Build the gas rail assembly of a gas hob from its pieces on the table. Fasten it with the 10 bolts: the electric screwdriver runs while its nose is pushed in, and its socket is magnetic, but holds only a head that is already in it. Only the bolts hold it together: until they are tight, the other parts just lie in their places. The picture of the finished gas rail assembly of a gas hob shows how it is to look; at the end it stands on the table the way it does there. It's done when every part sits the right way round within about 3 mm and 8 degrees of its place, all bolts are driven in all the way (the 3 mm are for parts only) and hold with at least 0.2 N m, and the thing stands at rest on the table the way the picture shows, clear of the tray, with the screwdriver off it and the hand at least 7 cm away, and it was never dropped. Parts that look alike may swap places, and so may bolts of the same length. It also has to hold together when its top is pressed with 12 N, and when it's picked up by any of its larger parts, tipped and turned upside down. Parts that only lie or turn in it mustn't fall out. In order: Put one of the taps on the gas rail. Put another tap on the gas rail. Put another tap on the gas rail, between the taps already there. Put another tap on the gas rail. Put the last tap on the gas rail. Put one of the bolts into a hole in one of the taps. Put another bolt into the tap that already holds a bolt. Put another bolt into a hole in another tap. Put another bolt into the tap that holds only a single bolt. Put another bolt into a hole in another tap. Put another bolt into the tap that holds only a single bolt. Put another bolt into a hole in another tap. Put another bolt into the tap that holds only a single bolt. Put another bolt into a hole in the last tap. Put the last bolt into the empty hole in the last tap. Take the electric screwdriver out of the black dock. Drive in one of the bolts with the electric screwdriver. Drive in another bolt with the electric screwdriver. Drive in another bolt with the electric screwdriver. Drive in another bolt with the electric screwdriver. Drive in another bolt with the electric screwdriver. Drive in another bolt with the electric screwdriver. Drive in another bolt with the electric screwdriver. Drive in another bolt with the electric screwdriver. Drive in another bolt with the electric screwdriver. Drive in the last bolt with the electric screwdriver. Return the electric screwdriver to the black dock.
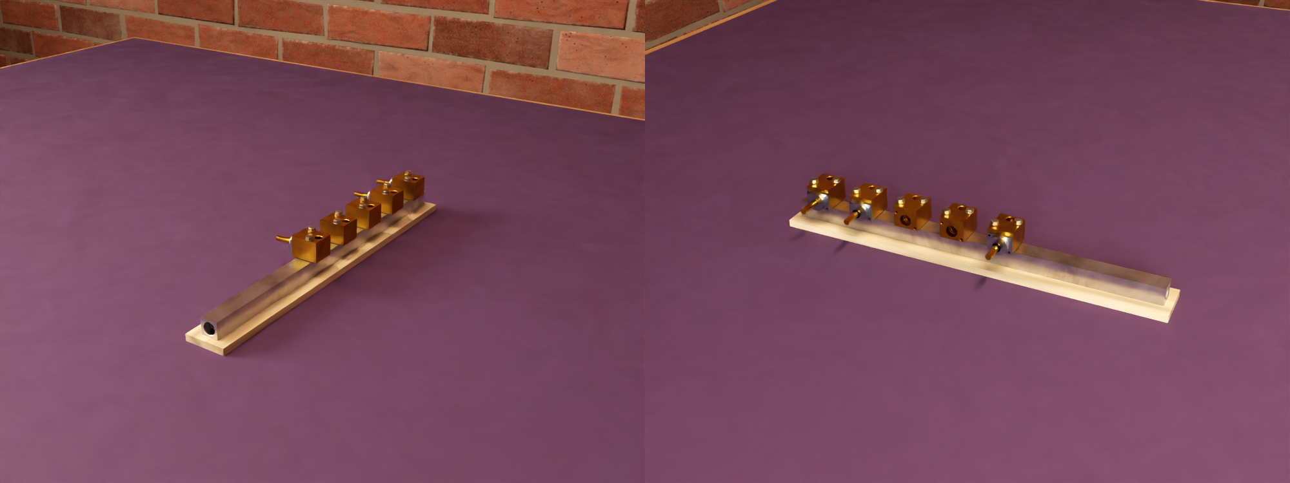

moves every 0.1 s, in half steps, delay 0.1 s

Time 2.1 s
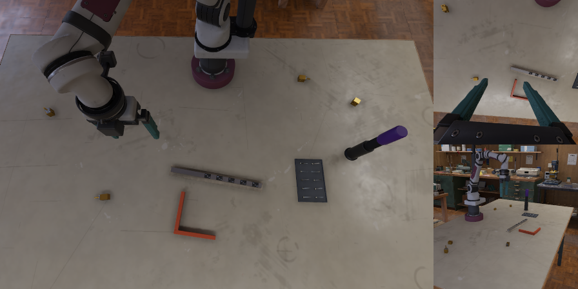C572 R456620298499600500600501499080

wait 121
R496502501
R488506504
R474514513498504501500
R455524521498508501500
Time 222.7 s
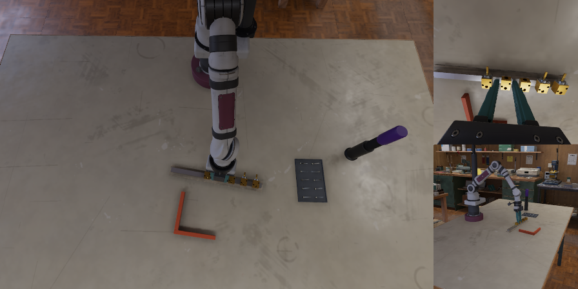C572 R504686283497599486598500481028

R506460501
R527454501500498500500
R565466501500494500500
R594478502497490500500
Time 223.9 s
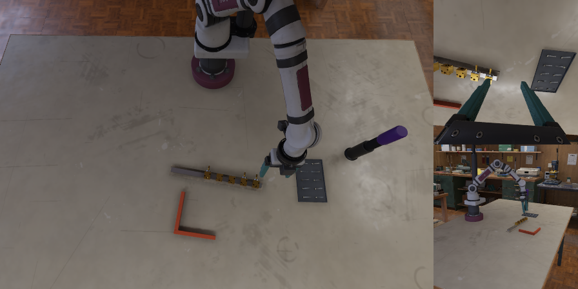C572 R550672284499598482600501499068

R605492503497488497500
R602498502497488497500
R597506502497488497500
R580516500497490497500
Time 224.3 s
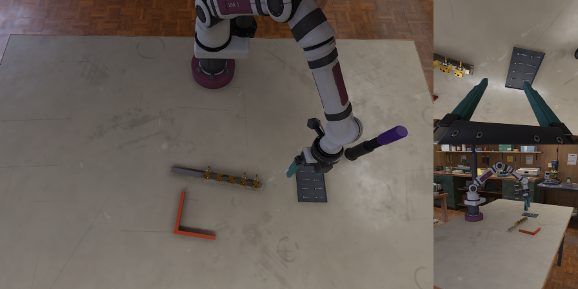C572 R572670284501598480600501507080

R557528500499494498500
R533528499
R514520499
R504510499
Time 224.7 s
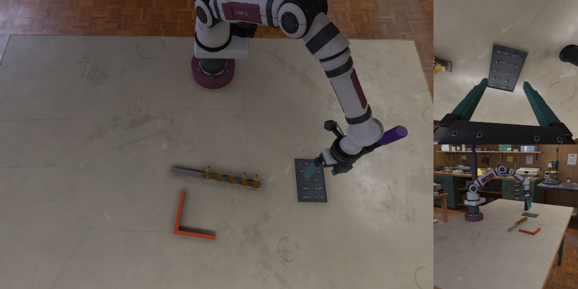C572 R584675284501598479599501512080

hold
R500502500
hold
hold
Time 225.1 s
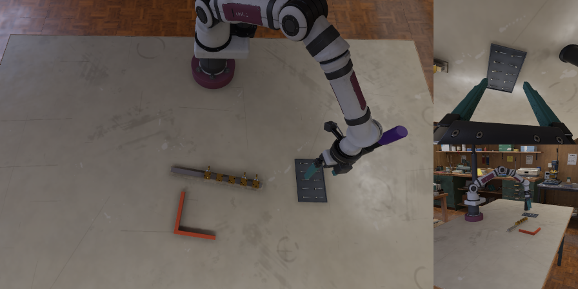C572 R585676284502598479599500512080

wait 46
R500500500500500500460
R501502502500504500460
R503506503502510499460
R505510503503524497500
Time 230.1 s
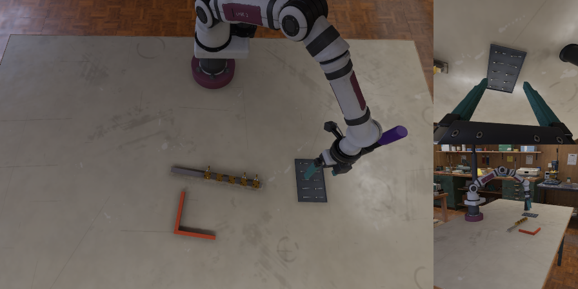C572 R585677284502598479600500510073

R507512505505540496460
R508512507505550496465
R508512507505554493500
R507512505505554493500
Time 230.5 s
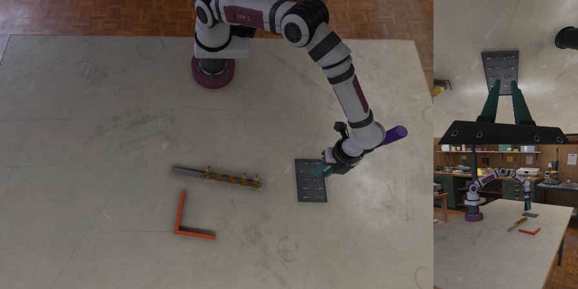C572 R586679285498598482598498479016

R505510506506554495500
R505510506506554495500
R507512505505554493500
R507512505505554493500
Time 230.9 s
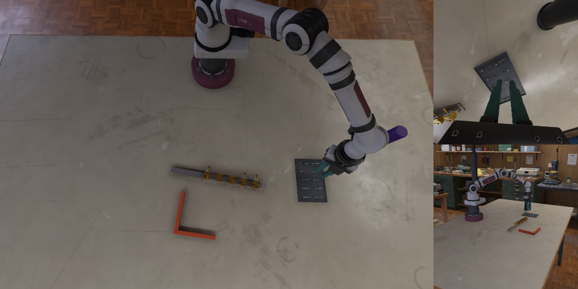C572 R587681286496599488581496442016

R507512505506552495500
R505512506506552495500
R507512505506554495500
R507512505506554495500
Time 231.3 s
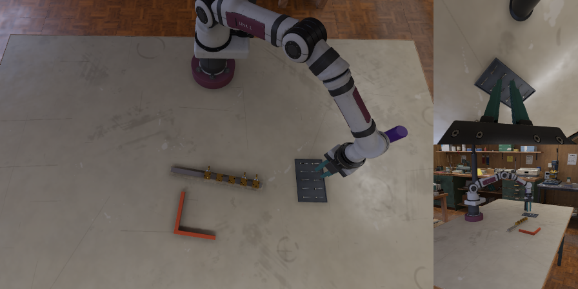C572 R588684287496600493552496415016

R507512505503554495500
R507512505503552495500
R507512505506552495500
R507510505505540496500
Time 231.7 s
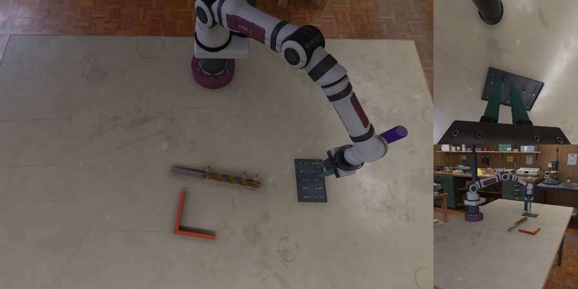C572 R589687288498600498514498401016

R505510506502524496500
R503506503500510497500
hold
hold
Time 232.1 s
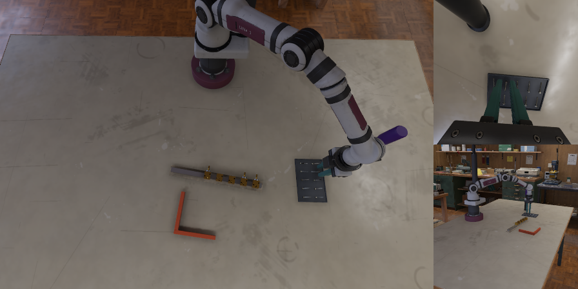C572 R590688289500600500498500400016

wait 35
R500502500
R502506499500504500500
R502508499501508502500
R502508499
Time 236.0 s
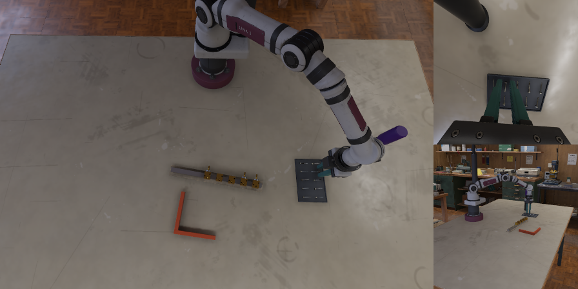C572 R590689289500600500496500400016

R500510500500502500500
R500510500
R499506498
hold
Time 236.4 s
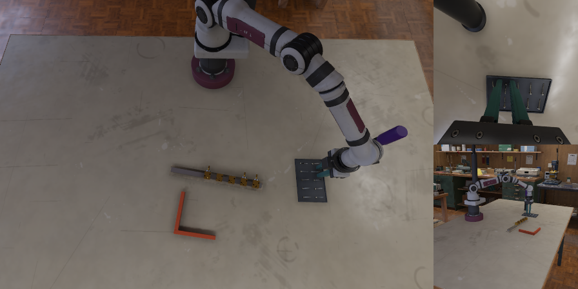C572 R590691289499600500494500400016

hold
R500500500500500500484
hold
hold
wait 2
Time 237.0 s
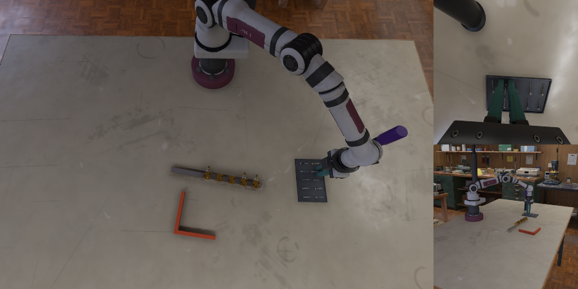C572 R590691289499600500494500400006

hold
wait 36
R500496500
R497488500
R487472500500502497500
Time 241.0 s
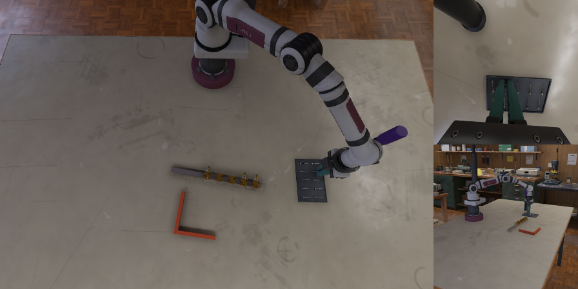C572 R590691289499600500494500400006

R473456499499504493500
R452452498499510483500
R433458497497516474500
R422468496496520467500
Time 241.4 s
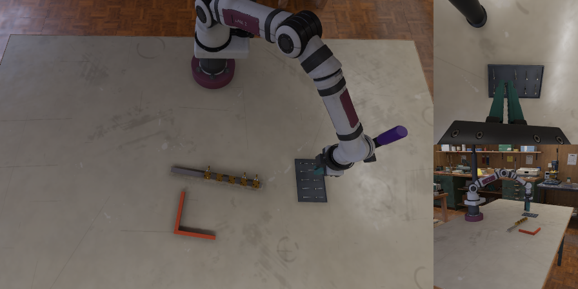C572 R583682289510600499489500401006

R418474497494520464500
R422482496494520467500
R432488496493518472500
R441492496493514475500
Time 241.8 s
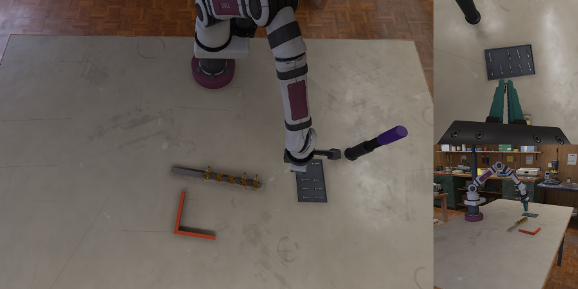C572 R566677288534594490474499403006

R443492497492514478500
R446492497492514478500
R446492497491512479500
R446492497491512479500
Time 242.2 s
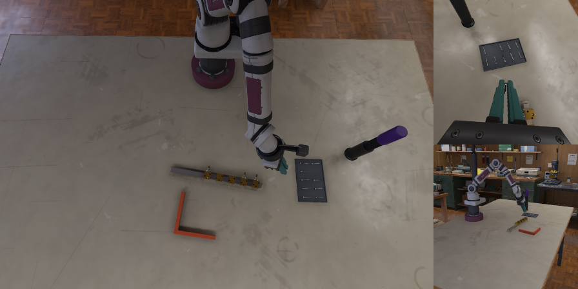C572 R554675287548585481464499407006

R445492496490514478500
R438490496487516474500
R427488495485518471500
R415486494481520467500
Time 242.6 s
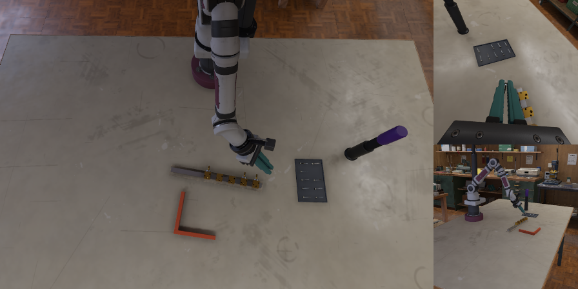C572 R541673287560573468454499411006

R406484491476524463500
R398484492473526463500
R397484493471526461500
R398486492470526463500
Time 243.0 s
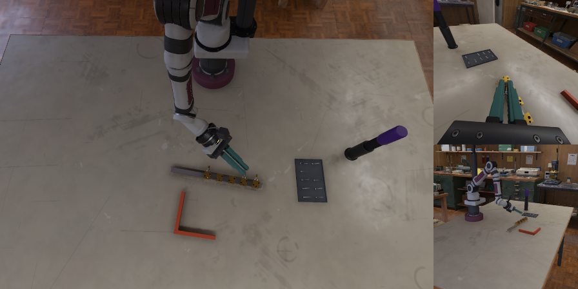C572 R521669285569547445438498421006

R398490492468524464500
R403500494471522470500
R411510495476518476500
R438526496484510487500
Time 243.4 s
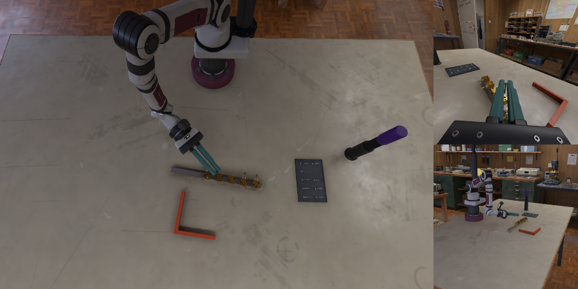C572 R499667284565516426425499434006

R466536499492504493500
R487528500
R496516501
hold
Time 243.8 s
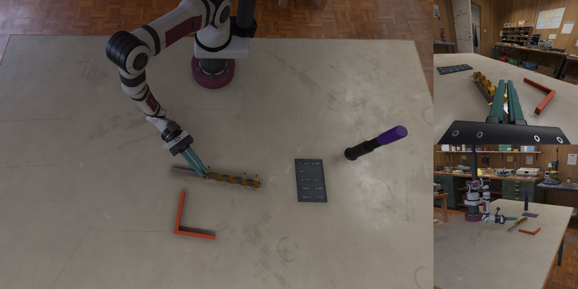C572 R492673284563509423423499436006

hold
hold
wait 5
R500502500
hold
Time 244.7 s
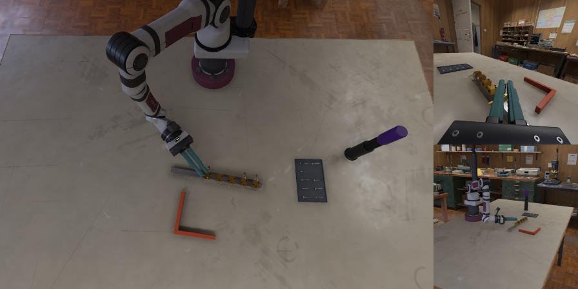C572 R492674284564509423423499436006

hold
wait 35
R500504500
R500508500
R500510500
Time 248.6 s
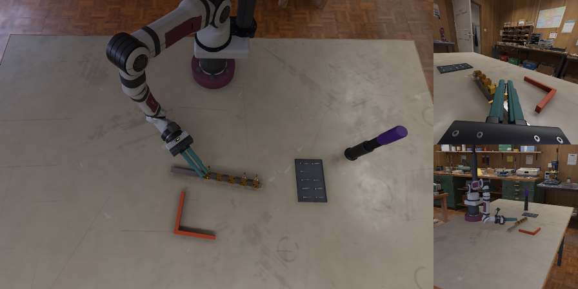C572 R492674284564509423423499436006

R500508500
R500506500
hold
hold
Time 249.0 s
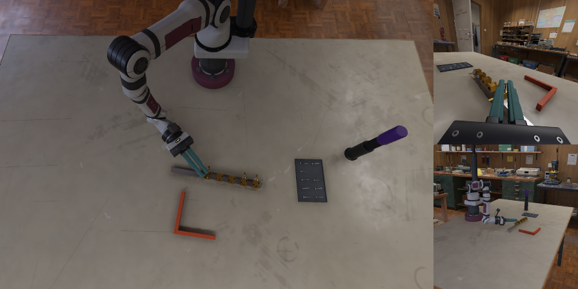C572 R492676284564509423423499436006

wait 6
R500506497
R500514497
R500516500
R500514500500502500515
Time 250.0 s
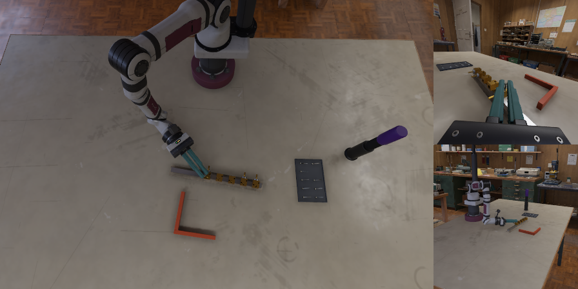C572 R492678283564509423423499436006

R500510500500502500507
hold
hold
hold
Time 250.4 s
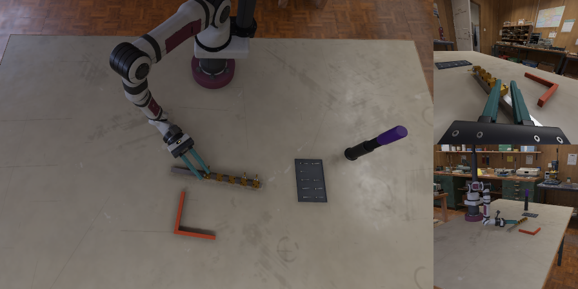C572 R492679283563509423423499437013

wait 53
R500498500
R502496499
R504486499
R511468501
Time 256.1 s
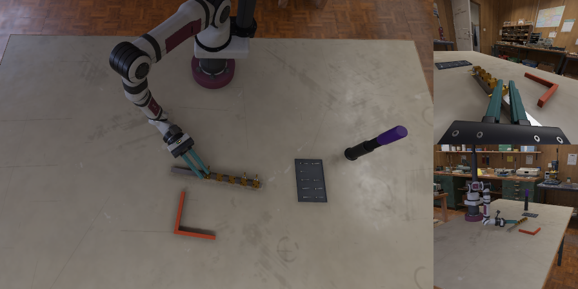C572 R492679283563509423423499437013

R532460502501494504500
R564468503504486512500
R589480505508478517503
R599492508511472520500
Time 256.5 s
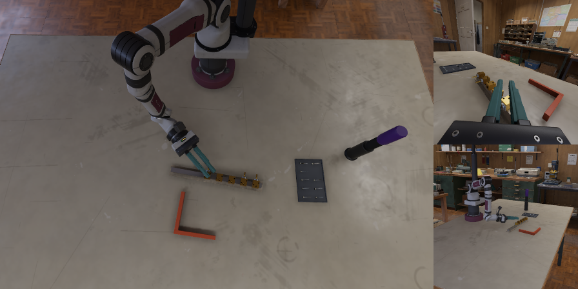C572 R500672284566513426426497433013

R599498508512470521500
R599500508510468522500
R600500509510468522500
R599498508510470522500
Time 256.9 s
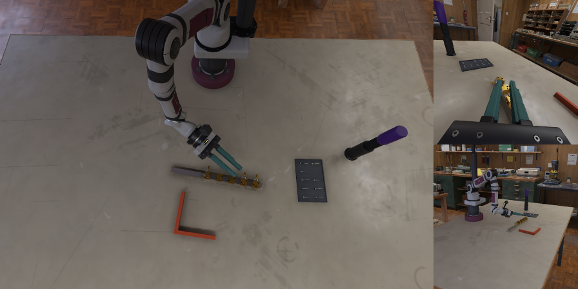C572 R521671285576530443442493419016

R600498509513470523500
R601500511513468523500
R600502509510470522500
R602504508510470522500
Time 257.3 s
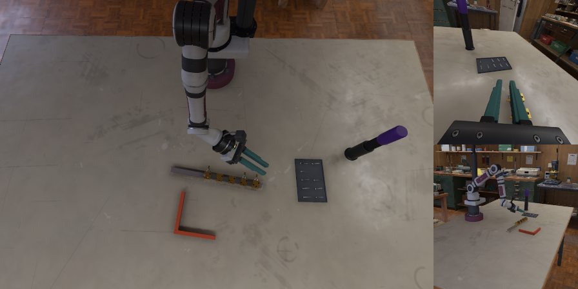C572 R543671287580547464463492407016

R600508507512470524500
R597516506512470524500
R589530505509472521500
R576544505508476517500
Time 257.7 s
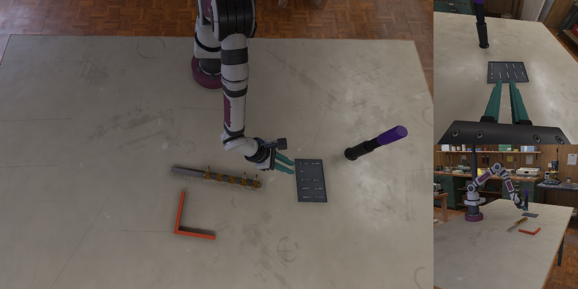C572 R564673289576563486485496401016

R555552504507482512500
R530552502503490507500
R512542498
R504524499
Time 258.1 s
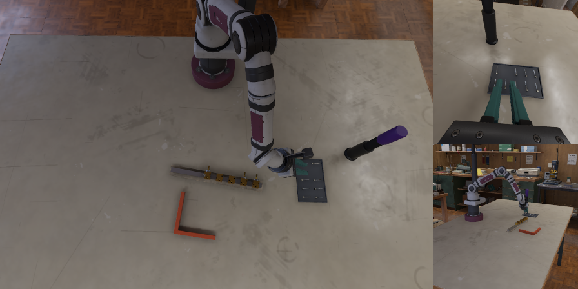C572 R576684290570571500499500400016

R502510499
hold
hold
hold
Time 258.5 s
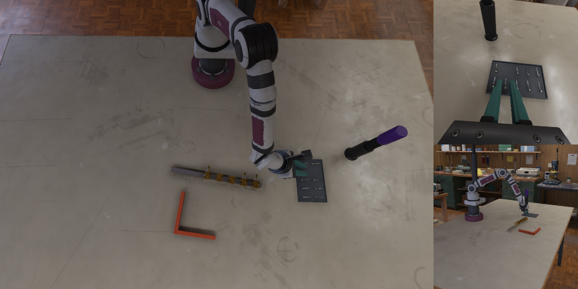C572 R577687289570571499499500400016

hold
R500502500
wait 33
R500506500
R500514500
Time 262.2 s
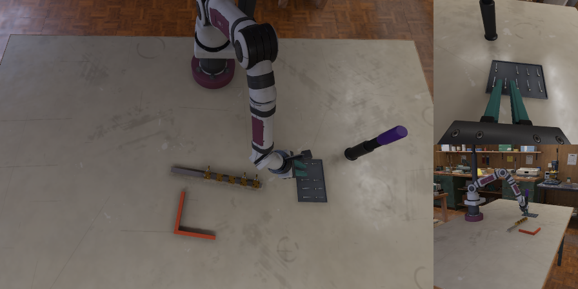C572 R577687289570571499499500400016

R500514500
R500508500
R500504500
hold
